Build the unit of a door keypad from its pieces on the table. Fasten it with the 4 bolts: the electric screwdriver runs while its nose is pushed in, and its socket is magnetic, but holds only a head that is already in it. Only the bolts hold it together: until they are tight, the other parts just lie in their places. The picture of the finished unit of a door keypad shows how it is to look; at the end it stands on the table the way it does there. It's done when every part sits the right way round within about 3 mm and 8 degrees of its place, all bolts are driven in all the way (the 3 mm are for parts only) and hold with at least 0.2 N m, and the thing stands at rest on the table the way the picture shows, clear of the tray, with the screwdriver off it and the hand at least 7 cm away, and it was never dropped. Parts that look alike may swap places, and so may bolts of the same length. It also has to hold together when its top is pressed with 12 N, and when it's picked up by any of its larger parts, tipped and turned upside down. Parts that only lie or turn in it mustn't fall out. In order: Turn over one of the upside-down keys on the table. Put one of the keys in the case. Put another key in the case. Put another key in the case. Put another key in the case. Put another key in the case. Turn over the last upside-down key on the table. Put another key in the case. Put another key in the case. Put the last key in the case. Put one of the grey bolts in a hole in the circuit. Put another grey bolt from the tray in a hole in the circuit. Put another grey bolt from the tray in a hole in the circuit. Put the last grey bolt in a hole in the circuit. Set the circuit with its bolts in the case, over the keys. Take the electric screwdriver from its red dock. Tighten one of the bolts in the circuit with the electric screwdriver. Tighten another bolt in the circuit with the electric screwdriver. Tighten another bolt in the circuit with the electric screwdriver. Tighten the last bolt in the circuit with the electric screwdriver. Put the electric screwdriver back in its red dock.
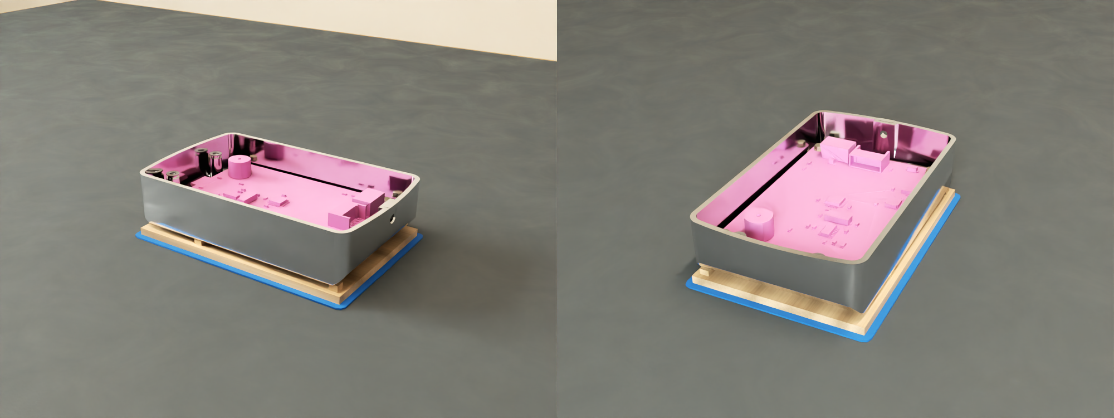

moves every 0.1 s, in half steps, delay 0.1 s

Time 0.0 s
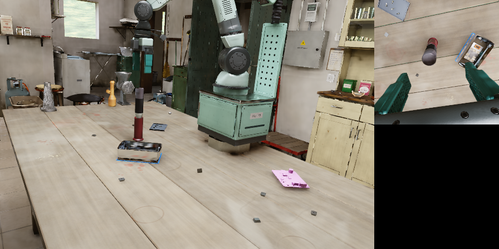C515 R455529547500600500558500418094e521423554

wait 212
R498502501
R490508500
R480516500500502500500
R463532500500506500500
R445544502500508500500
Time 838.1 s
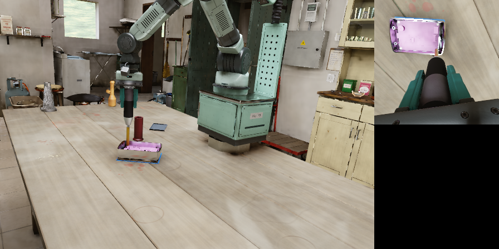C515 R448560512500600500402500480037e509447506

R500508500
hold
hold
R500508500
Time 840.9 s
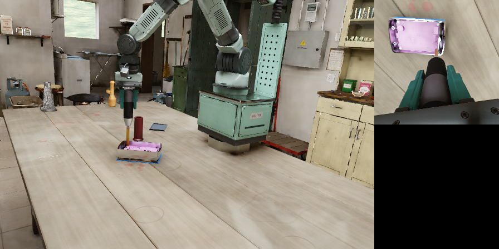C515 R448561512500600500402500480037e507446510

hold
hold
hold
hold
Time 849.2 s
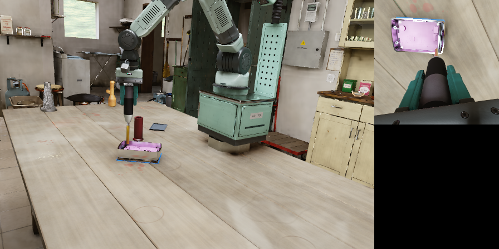C515 R448555511500600500402500480037e509441514

R498464440
R500482424
R498494425
R498498445
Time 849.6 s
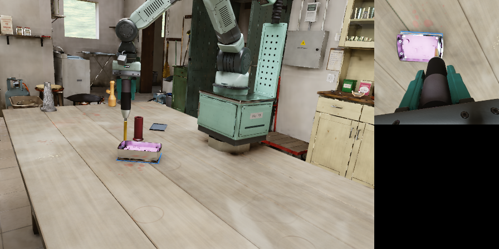C515 R448550497500600500402500480037e513443508

R498498467
hold
hold
hold
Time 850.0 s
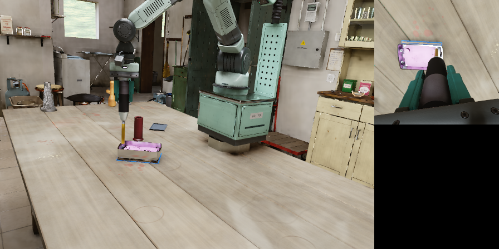C515 R448550493500600500402500480037e513444507

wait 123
R500502500
R498512501
R500522503
R498530501
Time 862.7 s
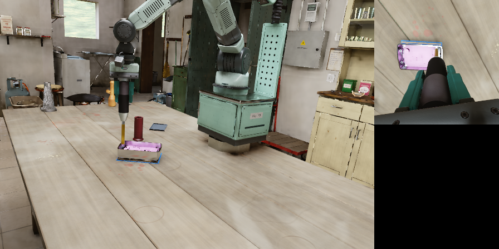C515 R448552493500600500402500480037e512445506

R499528498
R502520496
R502512496
R502508499
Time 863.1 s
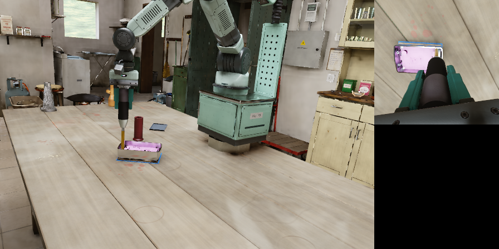C515 R448558492500600500402500480037e510448505

R500504503
hold
hold
hold
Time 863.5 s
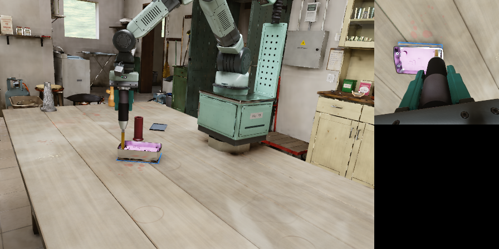C515 R448558493500600500402500480037e510448505

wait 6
R501504502
hold
hold
hold
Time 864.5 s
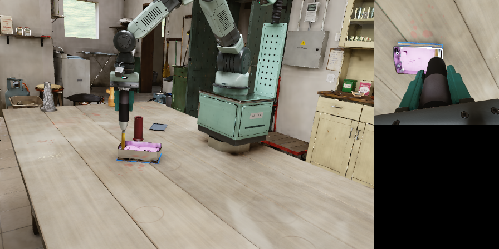C515 R448559493500600500402500480037e509448505

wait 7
R500502500
R500506500
R500508500
R500508500
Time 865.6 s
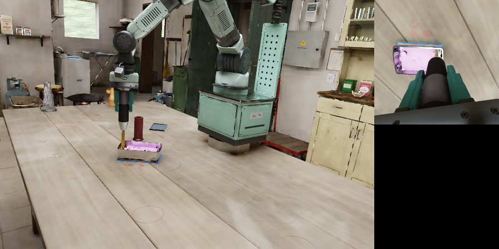C515 R448560493500600500402500480037e509448504

hold
R500506500
R500508500
hold
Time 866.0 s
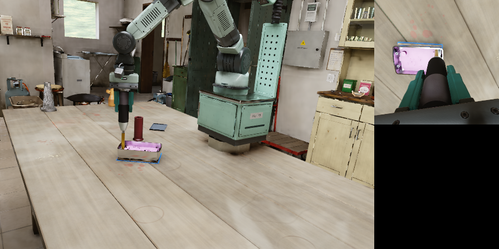C515 R448560493500600500402500480037e509448504

hold
R500508500
hold
hold
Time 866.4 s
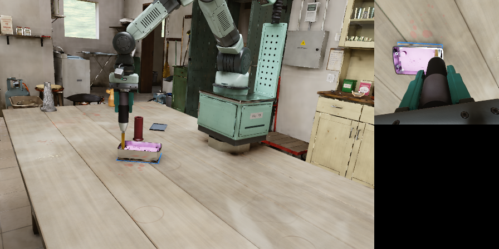C515 R448560493500600500402500480037e509449504

R502508499
hold
hold
R500508500
